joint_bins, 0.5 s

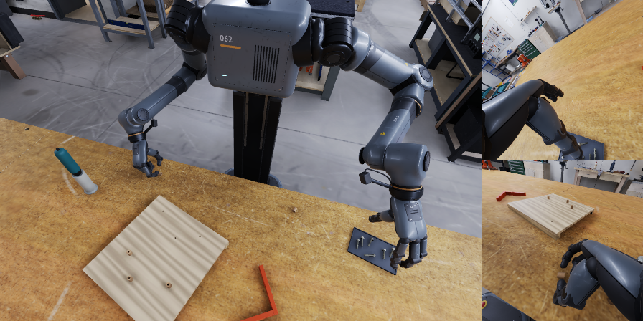R joints -40 13 13 125 54 -67 -12, 289 -318 782, -13 46 -88, 99 3 -13, 12, tips 17 26 107, 26 66 109, 6 44 75, -13 40 67. L joints -24 66 5 127 32 -65 58, 456 446 952, 0 0 -100, -90 -43 0, 96, tips 17 13 122, 29 -106 123, 6 -107 125, -18 -107 121. Torso joints 708. Base. Camera 780 136 1542, -63 -15 -76, -25 97 2

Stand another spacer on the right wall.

134 128 124 117 125 133 126 34 128 128 128 128 128 128 128 128 128 128 128 128 128 128 128 128 128 128 128 255 128 128 128 128 128 128 128 128 128 128 128 128 128 128 128 128
